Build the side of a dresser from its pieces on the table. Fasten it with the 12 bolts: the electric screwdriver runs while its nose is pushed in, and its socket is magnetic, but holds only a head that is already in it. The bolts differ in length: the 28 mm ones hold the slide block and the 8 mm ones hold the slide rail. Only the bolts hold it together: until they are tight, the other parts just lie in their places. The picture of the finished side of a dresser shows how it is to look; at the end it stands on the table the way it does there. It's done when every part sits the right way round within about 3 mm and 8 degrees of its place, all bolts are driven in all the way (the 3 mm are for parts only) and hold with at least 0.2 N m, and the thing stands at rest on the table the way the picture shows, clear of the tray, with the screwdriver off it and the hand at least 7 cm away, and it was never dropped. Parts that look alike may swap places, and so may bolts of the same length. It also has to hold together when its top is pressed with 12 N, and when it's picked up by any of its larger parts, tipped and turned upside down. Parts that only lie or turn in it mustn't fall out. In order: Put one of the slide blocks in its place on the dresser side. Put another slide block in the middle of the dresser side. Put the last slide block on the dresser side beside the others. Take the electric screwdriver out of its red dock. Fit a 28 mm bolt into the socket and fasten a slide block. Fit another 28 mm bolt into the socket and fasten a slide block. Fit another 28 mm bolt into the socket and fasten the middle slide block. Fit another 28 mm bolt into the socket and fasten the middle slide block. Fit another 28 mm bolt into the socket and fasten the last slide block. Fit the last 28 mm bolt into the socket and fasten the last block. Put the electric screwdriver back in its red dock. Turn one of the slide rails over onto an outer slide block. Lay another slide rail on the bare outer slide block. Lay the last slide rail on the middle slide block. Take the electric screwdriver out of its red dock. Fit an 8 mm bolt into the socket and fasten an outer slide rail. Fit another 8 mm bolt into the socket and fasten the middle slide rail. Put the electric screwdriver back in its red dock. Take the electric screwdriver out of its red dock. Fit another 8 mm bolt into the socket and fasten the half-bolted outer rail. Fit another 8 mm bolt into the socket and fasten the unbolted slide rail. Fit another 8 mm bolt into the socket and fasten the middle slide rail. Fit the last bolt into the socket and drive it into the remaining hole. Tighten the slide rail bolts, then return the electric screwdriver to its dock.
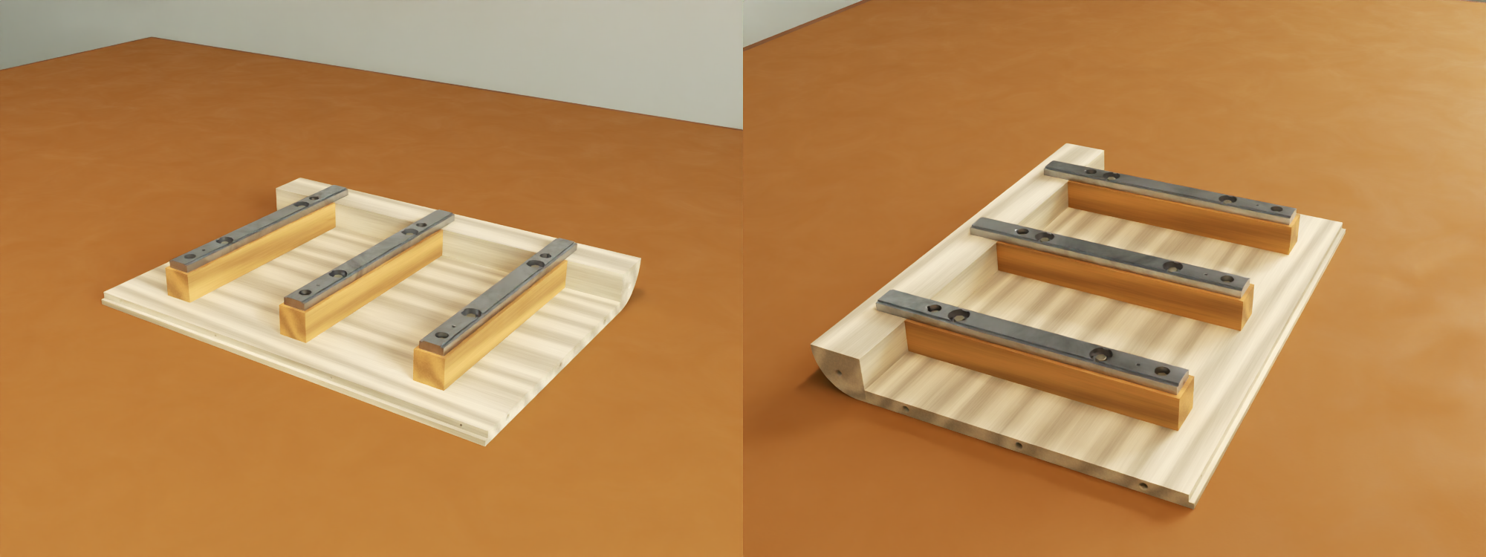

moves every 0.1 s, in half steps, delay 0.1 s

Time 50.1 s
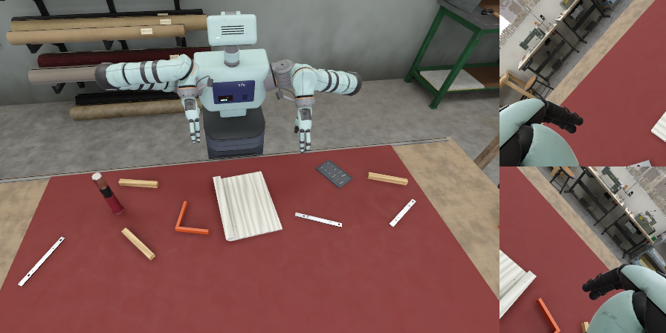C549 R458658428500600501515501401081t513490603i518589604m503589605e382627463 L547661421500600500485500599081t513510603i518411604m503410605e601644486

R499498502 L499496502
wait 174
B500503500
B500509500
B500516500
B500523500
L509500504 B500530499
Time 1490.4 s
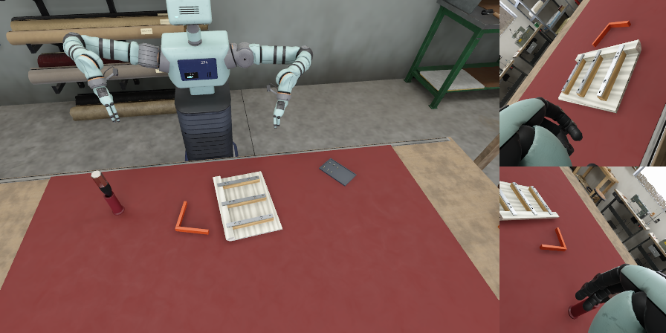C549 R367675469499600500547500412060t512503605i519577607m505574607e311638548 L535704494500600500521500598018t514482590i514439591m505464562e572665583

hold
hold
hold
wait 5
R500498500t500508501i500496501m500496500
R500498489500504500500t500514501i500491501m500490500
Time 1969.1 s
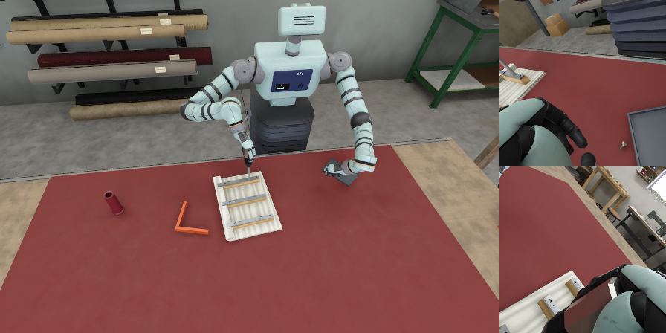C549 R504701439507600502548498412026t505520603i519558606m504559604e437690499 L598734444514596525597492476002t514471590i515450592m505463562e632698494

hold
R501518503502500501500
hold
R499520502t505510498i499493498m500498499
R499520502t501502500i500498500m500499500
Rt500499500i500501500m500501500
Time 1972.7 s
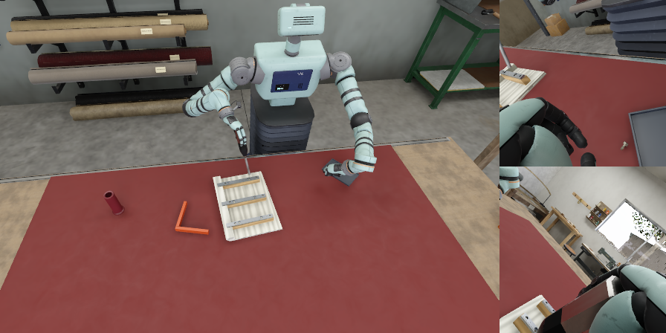C549 R497694453524591467539460417028t511518604i519559605m504557605e431706527 L597734444514596525597492476002t514471590i515450592m505463562e632698494

R528482473527520499500
R527484470528522497500
R525486469526522496500
R523488469526524496500
R521490468527524494500
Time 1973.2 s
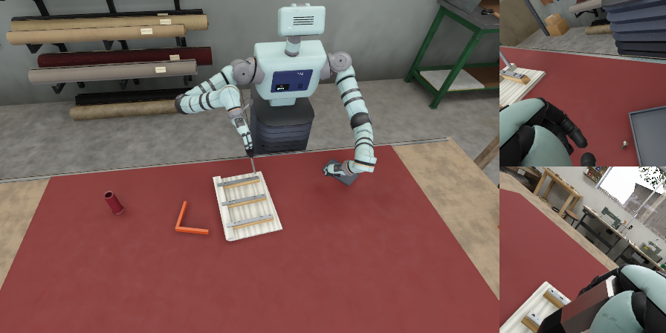C549 R504691445522597487521483404027t511518604i519559605m504557605e430686506 L597734444514596525597492476002t514471590i515450592m505463562e632698494

R518490469525524494500
R516494470523524493500
R515498472524524491500
R512500474522524490500e529498465
R508500477522524490500
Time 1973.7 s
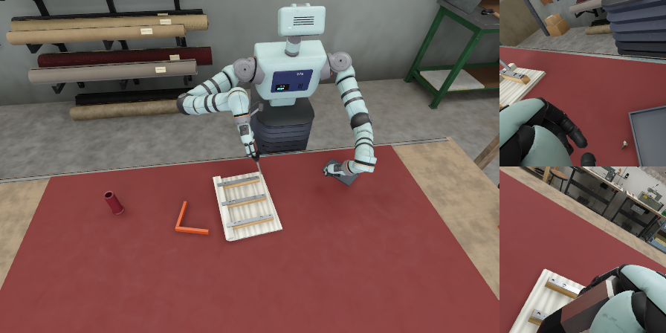C549 R508691437527596506498507400027t511518604i519559605m504557605e437676493 L597734444514596525597492476002t514471590i515450592m505463562e632698494

R508504477521524488500
R505504478521524488500
R504506482521524488500
R505508485519526487500
R504510486517526486500
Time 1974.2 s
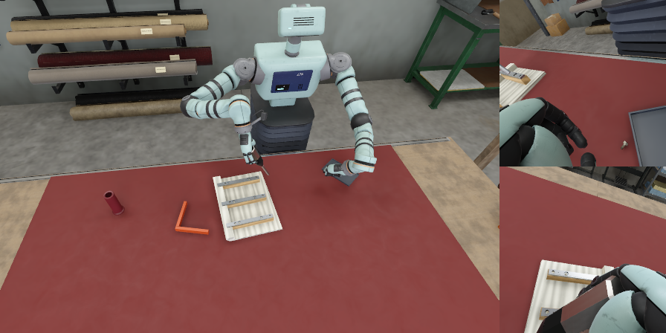C549 R510693430541589519477530407027t511518604i519559605m504557605e442675487 L597734444514596525597492476002t514471590i515450592m505463562e632698494

R501512487518526484500
R499512487518526484500
R499514488516526483500
R501514492516526483500
R502516496516526483500
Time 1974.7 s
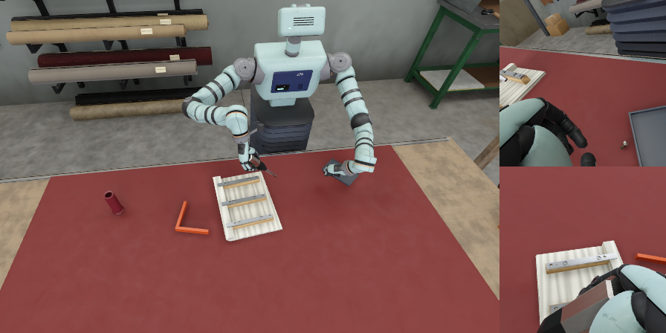C549 R511698426559578521462550422027t511518604i519559605m503557605e444676486 L597734444514596525597492476002t514471590i515450592m505463562e632698494

R501518498515528482500
R501518498512528483500e502524505
R503518499512526483500
R504520502513526482500
R505522504513528482500
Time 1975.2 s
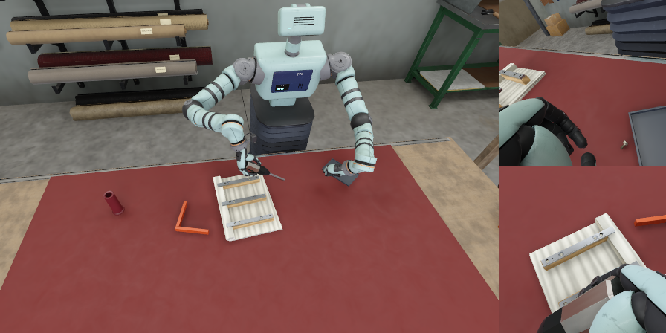C549 R512703424575564514454567441027t511519604i519559605m503557605e443680488 L597734444514596525597492476002t514471590i515450592m505463562e632698494

R506528507513528482500
R507536510511528481500
R507544510509526480500
R508552510509526480500
R508550510508524482500
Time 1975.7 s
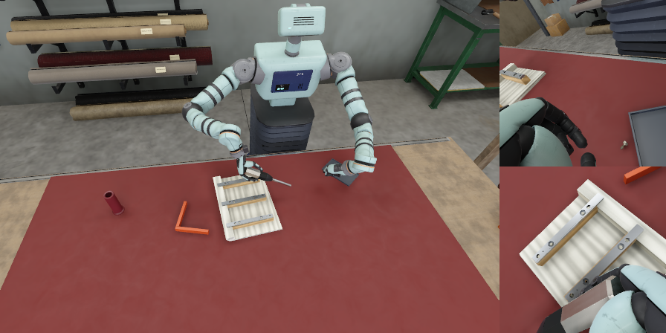C549 R514713425588548499455581462027t511519604i519559605m503557605e441687493 L597734444514596525597492476002t514471590i515450592m505463562e632698494

R507536508506516487500
R505518504503510493500t503524493
R503504503
hold
R501496503
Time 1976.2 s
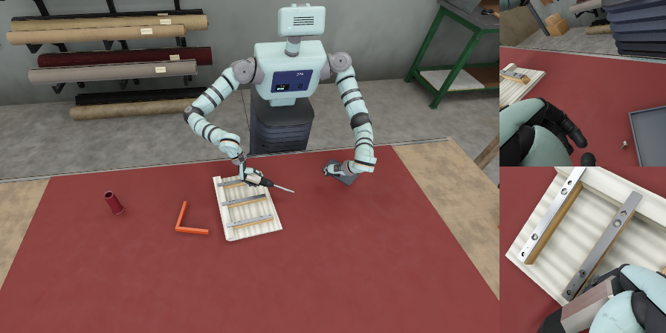C549 R515722425591539488459587472027t511519604i519560605m503557605e441694497 L597734444514596525597492476002t514471590i515450592m505463562e632698494

hold
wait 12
Rt504524492
hold
hold
Ri498483495
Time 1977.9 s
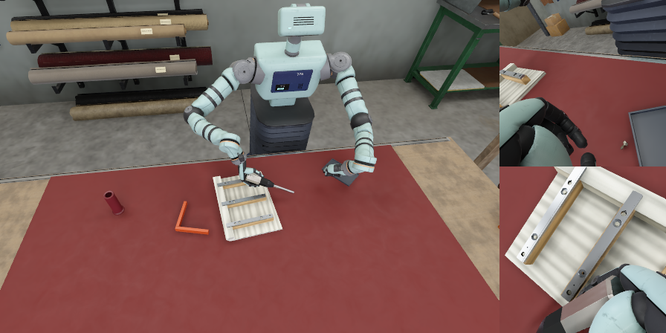C549 R515722425591539488459587472027t512519604i519560605m503557605e441694497 L597734444514596525597492476002t514471590i515450592m505463562e632698494

hold
Rt502523493
hold
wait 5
Rt501523492
hold
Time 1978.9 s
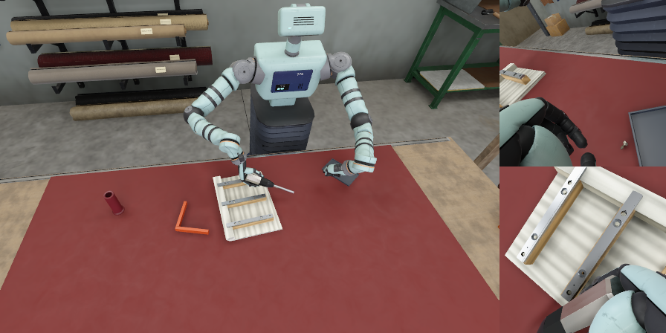C549 R515722425591539488459587472027t512519604i517560605m503557605e441694497 L597734444514596525597492476002t514471590i515450592m505463562e632698494

hold
hold
Rt502523493
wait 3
Rt501523493
hold
hold
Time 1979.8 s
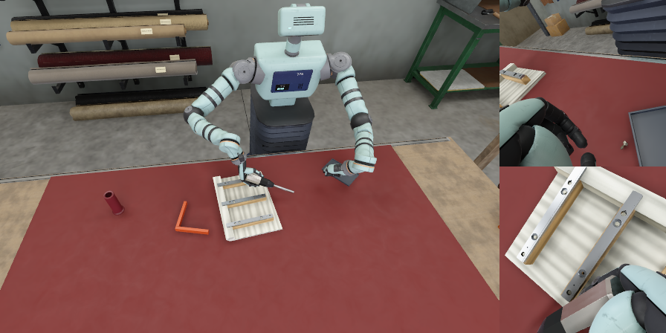C549 R515722425591539488459587472027t511519604i517560605m503557605e441694497 L597734444514596525597492476002t514471590i515450592m505463562e632698494

hold
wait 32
L501500507499502502500
L499508513501504503500
L500518520500506504500
L502526525501510507500
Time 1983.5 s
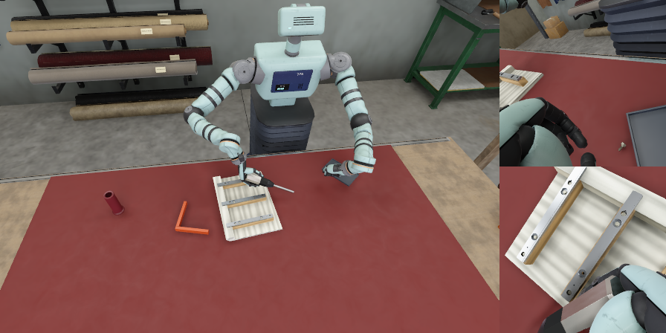C549 R515722425591539488459587472027t511519604i517560605m503557605e441694497 L597736445514596525596493474002t514471590i515450592m505463562e632699494

L502530529501512507500
L501532531501512507500
L501530527502510505500
L502524521502506505500
L503518512
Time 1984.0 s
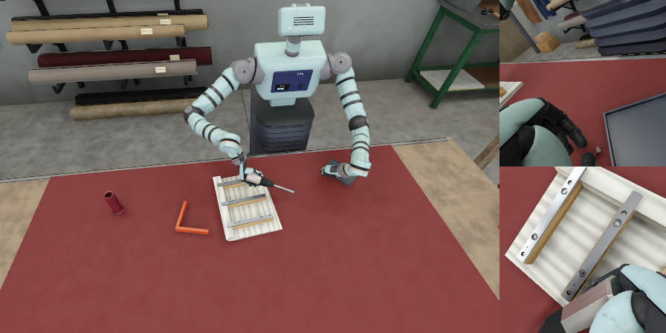C549 R515722425591539488459587472027t511519604i517560605m503557605e441694497 L597745452510596525594499465002t514471590i515450592m505463562e633706499

L502514505500502500500
L501508503
L501502503
L501502503
hold
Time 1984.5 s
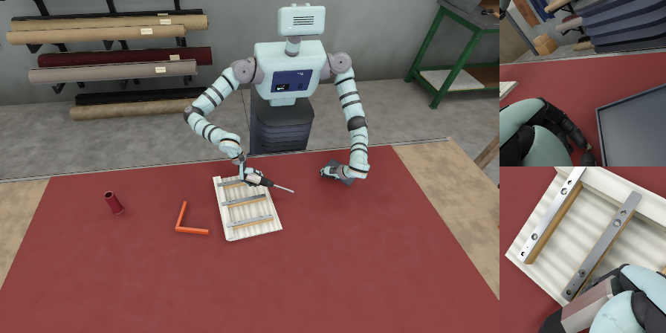C549 R515722425591539488459587472027t511519604i517560605m503557605e441694497 L597748452510596525593500463002t515471590i515450591m505463562e632707500

Lt500499501i500501501
Lt500496501i501504501
hold
Li500505500
Lt499497500i500505500
Lt499497500
hold
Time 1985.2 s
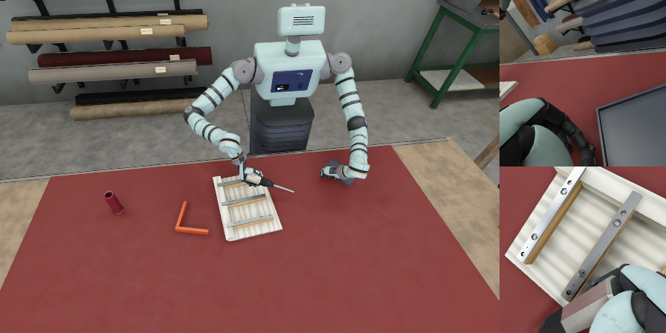C549 R515722425591539488459587472027t511519604i517560605m503557605e441694497 L597748452510596525593500463000t515468590i516455592m505463562e632707499

L502500505t500500499i500501499
L502496505t500498498i501503498m500500499
L502492505t501496498i501505497m500500497
L502486505t501495498
L501484503i501505497m500500497
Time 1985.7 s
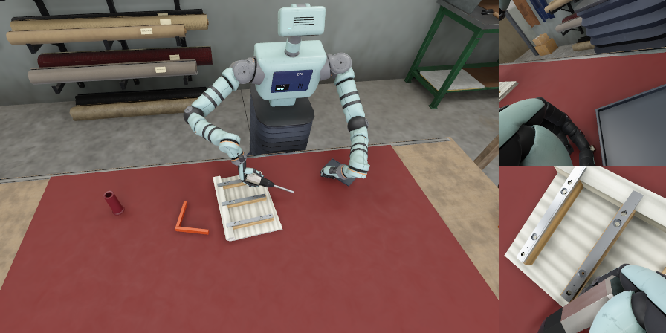C549 R515722425591539489459587472027t511519604i517560605m503557605e441694497 L597748453510596525593500464000t515467590i516456591m505463561e633707500

L499484502t501494497i501506497m500500497
L499486502
L501488503m500500497
hold
Lm500500498
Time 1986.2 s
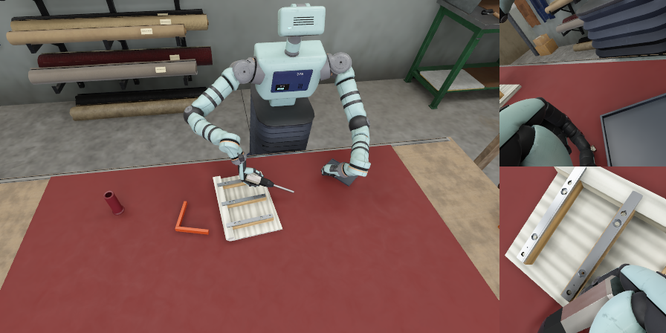C549 R515722425591539488459587472027t511519604i517560605m503557605e441694497 L597744453510596525593500464000t515467590i516457592m505463556e634706499

Lm500500498
hold
Lm500499498
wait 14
L499496502500496500500
L498494499500492500500
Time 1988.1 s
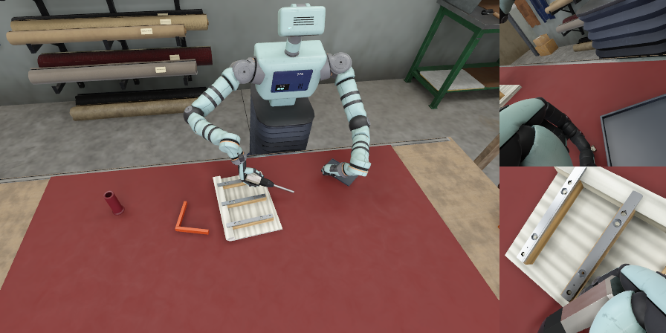C549 R515722425591539488459587472027t511519604i517560605m503557605e441694497 L597744453510596525593500464000t515467590i516457592m505462552e634706499

L496494494499484502500
L493496490499476502500
L489498486500470500500e488514503
L487498481500466500500
L487498481498464499500
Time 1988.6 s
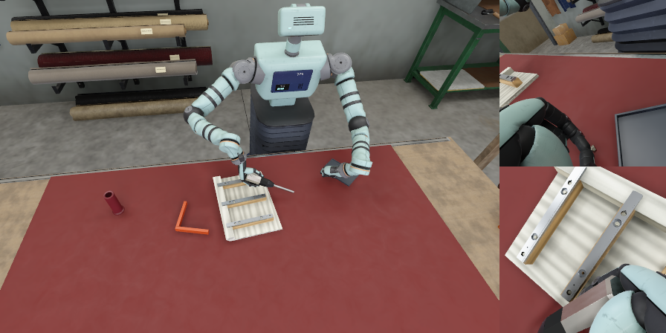C549 R515722425591539488459587472027t511519604i517560605m503557605e441694497 L595744450505596527598500481000t515467590i516457592m505462552e633708500

L486498483498464499500
L488498483500466500500
L488496483499466502500
L486496483497464501500
L486496483498464499500
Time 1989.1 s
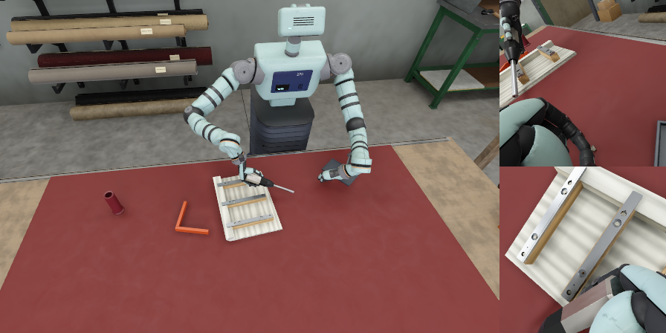C549 R515722425591539488459587472027t511519604i517560605m503557605e441694497 L590744444496596527599500514000t515467590i516457592m505462552e632711502

L488498483500464500500
L488498483499464502500
L486496483497464501500
L486496483498464499500e487514509
L488496483500464500500
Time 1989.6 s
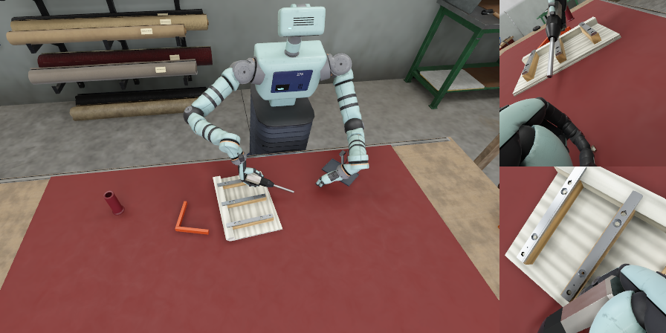C549 R515722425591539488459587472027t511519604i517560605m503557605e441694497 L585744437487596523586500550000t515467590i516457592m505462552e631716506

L489498486499466502500
L489498486497466501500
L488496483498464499500
L487496485500464500500
L484496486500464500500
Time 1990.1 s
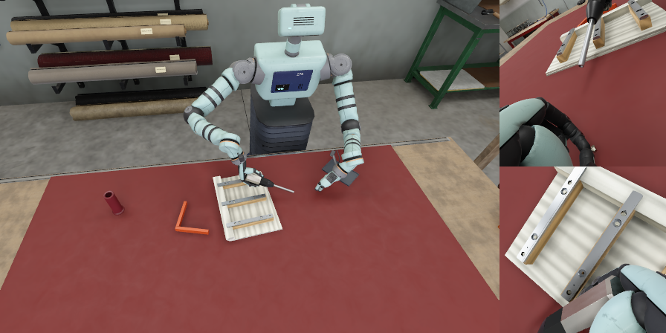C549 R515722425591539488459587472027t511519604i517560605m503557605e441694497 L582744433480596518567500574000t515467590i516457592m505462552e629719508

L485496484498464499500
L486496483498466499500
R503496503 L485496484499466502500
R505498504 L485496484499464502500
R512502503 L487496485498464499500e489498495
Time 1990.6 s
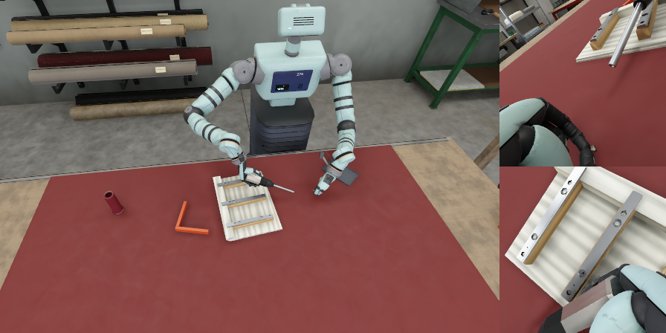C549 R515722425591539488459587472027t511519604i517560605m503557605e441694497 L577744427475596511539500592000t515467590i516457592m505462552e625721510

R520504505 L484496486498466499500e498492490
R531508503 L488500488500470500500e501488487
R540512503501498503500 L492504490500476500500
R545512503e536522479 L498506495498484499500
R543512502 L500510500498492499500
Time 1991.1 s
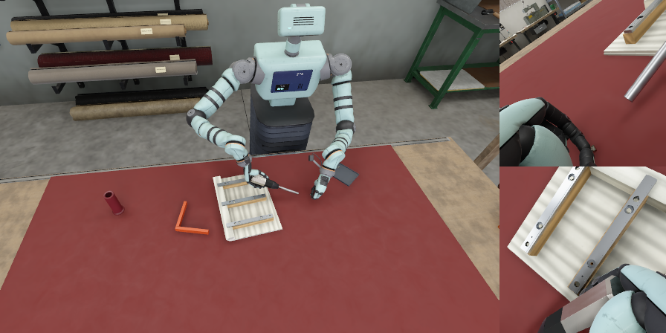C549 R522726425591540489459587472027t510519604i517560605m503557605e445697494 L573745422473596503510500599000t515467590i516457592m505462552e623720508

R537510501 L501512503
R530508502500498500500 L501510503
R523508504 L501504503500500500500
R516506503 Lt501495498i501504497
R510502502 Lt501497499i501503498m500500501
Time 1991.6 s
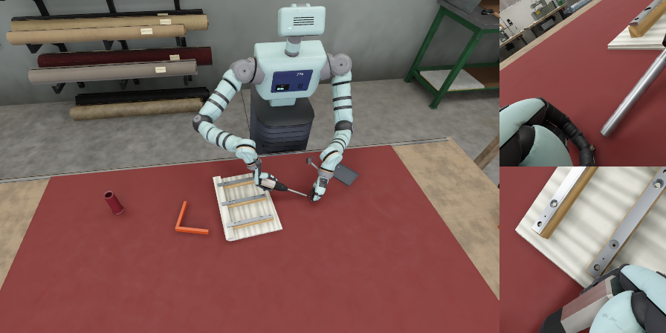C549 R531730425591540491459587472027t510519604i517560605m503557605e451701491 L573748422473596501506500600000t515467590i516457591m505462552e622721509

R504500502 L501498503m500501502
Lm500501503
R501496503
Li500504498
Lt501496498
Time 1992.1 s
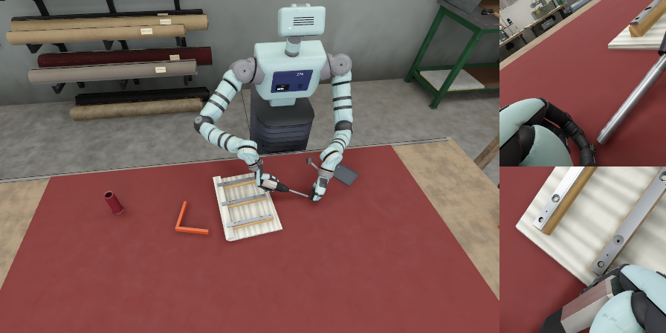C549 R532731425591540491459587472027t510519604i517560605m503557605e452702491 L573748422473596502506500600000t516467590i517457591m505463555e622721509

Lt501495498i501505497m500500499
Li501505497m500499498
R501496503499500502500
hold
Lm500500499
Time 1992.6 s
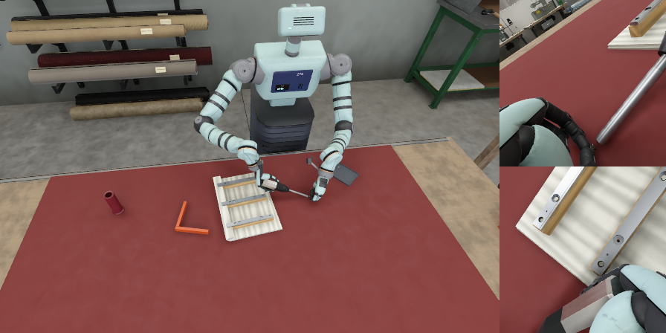C549 R532731425591541491459586472027t510519604i517560605m503557605e452702491 L573748422473596502506500600000t516467590i517457591m505462554e622721509

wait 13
Rt503523493
R502496501
R504494502
R507494503
R507494503
R505496502
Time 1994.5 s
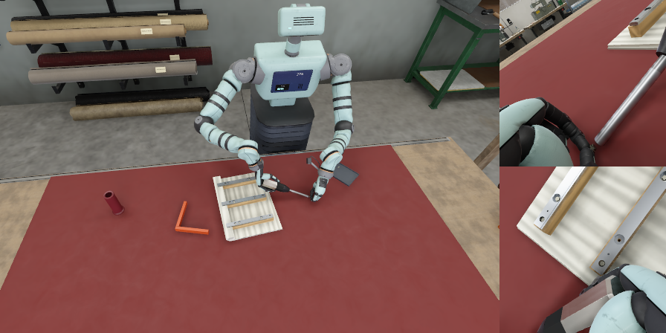C549 R533731425591541491458586472027t511519604i517560605m503557605e453702490 L573748422473596502506500600000t516467590i516457591m505462553e622721509

R505496502
R505496502
R505496502
R505496502
R507494503
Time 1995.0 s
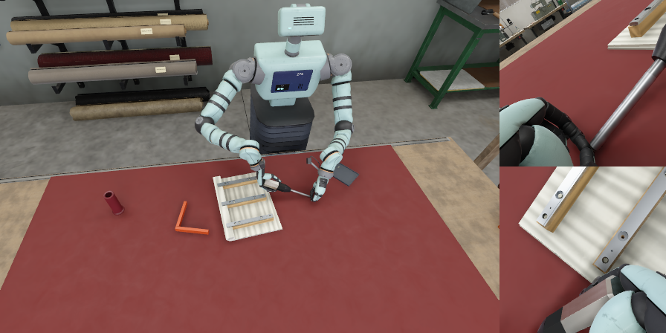C549 R534731425591541491458586472027t511519604i517560605m503557605e453702490 L573748422473596502506500600000t516467590i516457591m505462553e622721509

R510496502
R510498502
R511496500
R511496500
R511498500
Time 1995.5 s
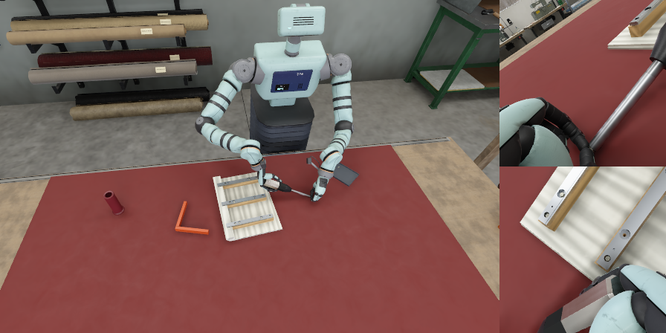C549 R535731425591541490458586472026t511520604i517560605m503557605e454702489 L573748422473596502506500600000t515467590i516457592m505462553e622721509

R511498500
R510496502
hold
R507498503 L497502503t503497499i501504498
Lm500500501
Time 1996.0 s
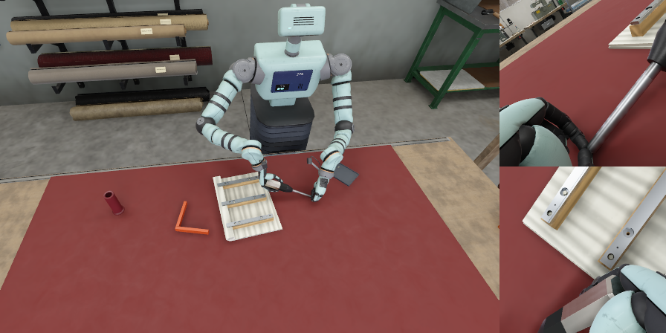C549 R536731425591541491458586472026t510520604i517560605m503557605e455702489 L574748422473596502506500600000t514467590i516456592m505462553e622721509

Lm500500502
hold
Lm500501502
Li500505497
Lt502496499m500500499
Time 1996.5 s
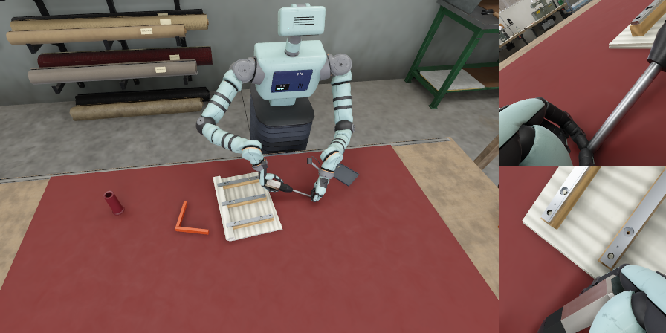C549 R536731425591541490458586472026t510520604i517560605m503557605e455702489 L574748422473596501506500600000t515467590i517457591m505463555e622721509

Lt503495498i501506497
hold
Lt502497499i501503498
R505496502 L496500505t500499500i499500500m500500501
Lt499501500i499499500
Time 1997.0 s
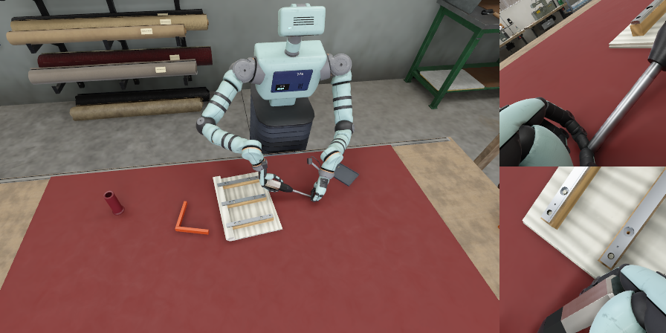C549 R536731425591541490458586472026t510520604i517560605m503557605e455702489 L574748422473596501506500600000t515467590i517457591m505463554e622721509

Lt499502500i499498500
Lt500503500i499498500
Lt500504501i499497501
Lt500505501i499496501
Lt501506501i499495501
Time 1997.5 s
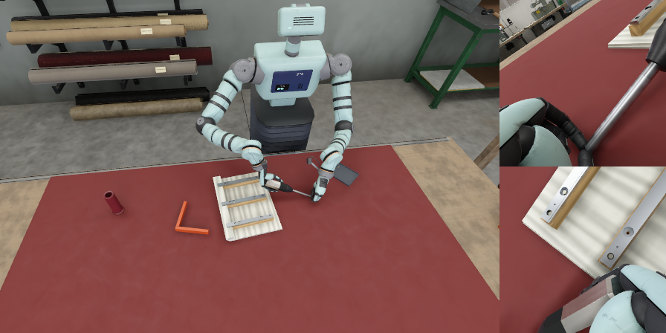C549 R536731425591541490458586472026t510520604i517560605m503557605e455702489 L573748422473596502506500600000t514469589i516455591m505463555e622721509

Li499495501
Lt500504501
hold
Lt500503502i499496501m500501505
Lt500501501i500499500m500501507
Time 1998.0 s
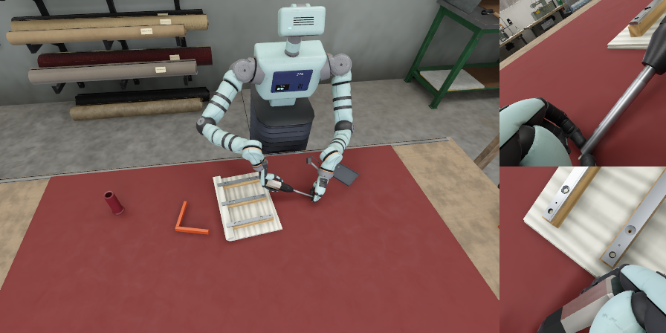C549 R537731425591541491458586472026t510520604i517560605m503557605e455702489 L573748422473596502506500600004t514474589i515451591m505463555e622721509

R497496501 Lt500498500i500502499m500500505
R493496501 Lt501496499i501505498m500500499
R486494502 Lt501495499i501505498
R479492504 Lt500499502i500497502m500500502
R476490505 Lt499501502m500501503
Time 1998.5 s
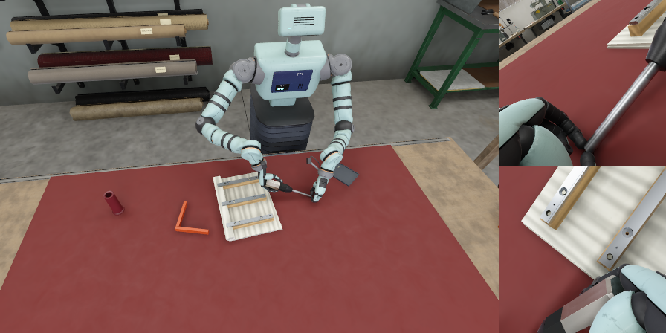C549 R535731425591541491458586472026t510520604i517560605m503557605e454702489 L573748422473596502506500600000t515471588i516454589m505464559e622721509

R480488504 Li499496502m500500502
R486488502 Lt499503502i499497501m500499501
R493490501 Lm500499501
R497492501 Li499497501
Ri500483495 Lt499504502
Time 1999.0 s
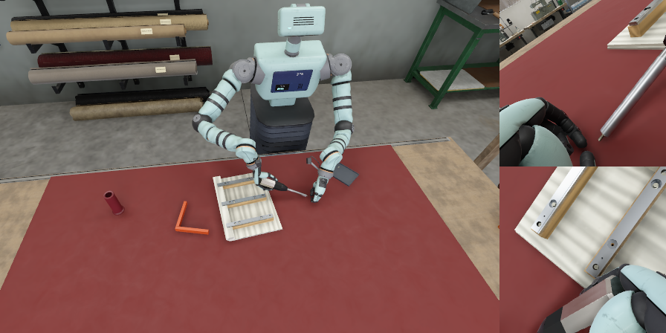C549 R530729426591541491458586472026t510520604i517560605m503557605e450700491 L573748422473596502507500600001t515470590i515450591m506463562e622721509

Lt499504503
R501496503
Li499499502
Lt499505502
Lt500505502
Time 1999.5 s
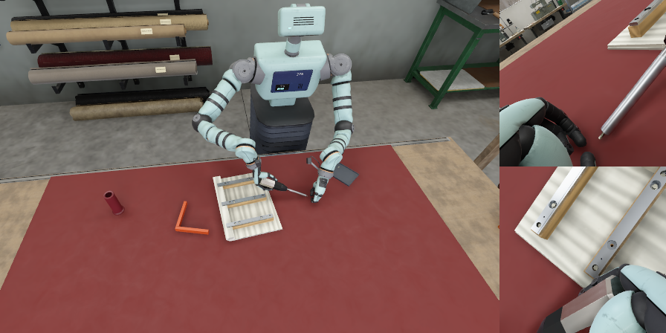C549 R530729426591541491458586472026t510520604i518560605m503557605e450700491 L573748422473596501506500600002t514471590i515449592m506463562e622721509

hold
Lt500504502
hold
Li500499500
hold
hold
L501502503
Rt503523493 Lt499503502
hold
Lt499502502i499500500
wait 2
Li500501500
Rt504523493
hold
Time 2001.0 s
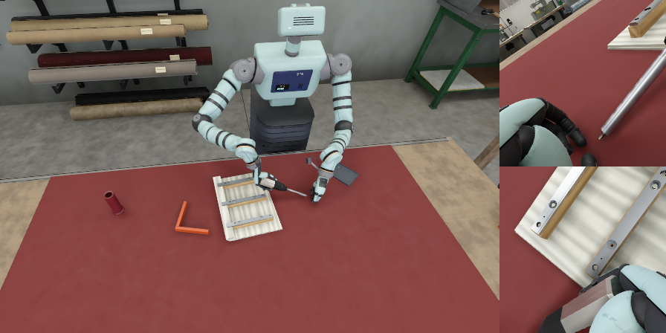C549 R530729426591541491458586472026t511520604i518560605m503557605e450700491 L573748422473596502507500600004t515472590i515449592m506463562e622721509

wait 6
Lt500501502
hold
hold
hold
hold
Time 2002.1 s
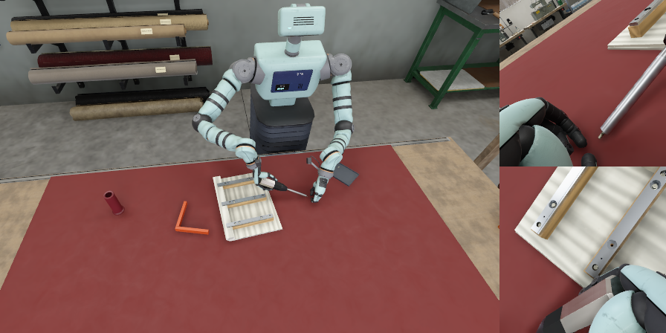C549 R530729426591541491458586472026t511520604i518560605m503557605e450700491 L573748422473596502507500600003t515472591i515449592m506463562e622721509

hold
hold
Rt502523492
Lt499501502
Rt502523493
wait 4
R499494502 L501500503t500501501
R495488502 L502492501t500500501
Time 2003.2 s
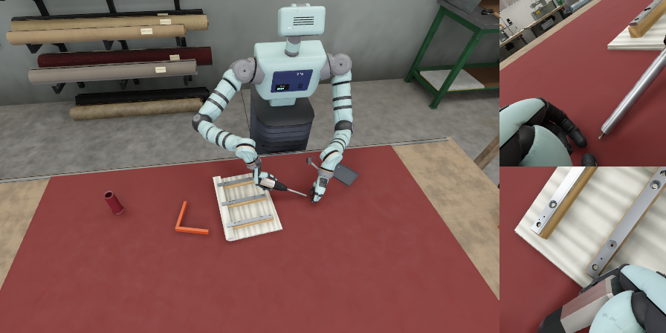C549 R530729426591541491458586472026t511520604i518560605m503557605e450700491 L573748422473596502507500600003t515472591i515449592m506463562e622721509

R487478501 L502480501
R478462499499496502500 L502458501
R475446497498490504500 L501440503t500499499
R479430488497484507500t503523493 L504436506500506500500
R485420480494478513500 L507444510500514500500
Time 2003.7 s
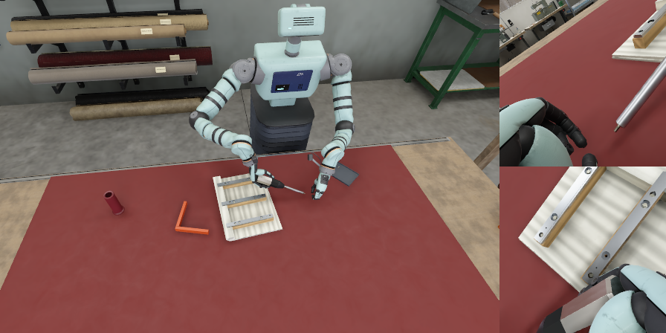C549 R526722425590542493458585470026t511520604i518560605m503557605e447695491 L573740422473596501506500600003t515472591i515449592m506463562e622719507

R490420474493472515500 L513462515500522500500
R492428470493470515500e531458459 L520478518500528500500
R493442471493470516500 L523490521502534501500
R496456474491468516500 L522494523501536503500
R495466478491470516500 L522494523499536502500
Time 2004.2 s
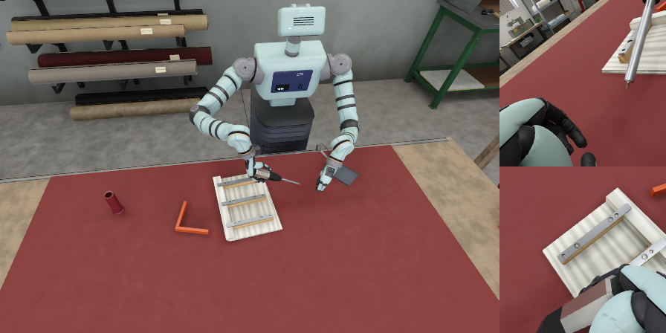C549 R522704418583554513456578454026t511520604i518560605m503557605e452682481 L577732426475596508528500596002t515471591i515449592m506463562e628716506

R496474480491470516500 L522496523500536500500
R497474481489470515500 L523496526500536500500
R499474482486470516500 L522494525502536501500
R500474485486472516500 L522496523502536501500
R501476487487472514500 L522498523500534500500
